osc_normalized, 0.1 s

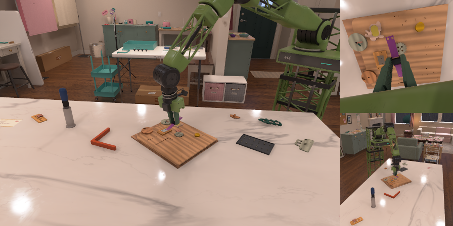R 975 -227 81, -19 4 -98, -12 99 6, 21. Base. Camera 1615 403 593, -62 -64 -45, -72 69 0

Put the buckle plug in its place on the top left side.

[0.004, 0.010, -0.003, 0.008, -0.005, 0.046, 0.74, 0.000, 0.000, 0.000]
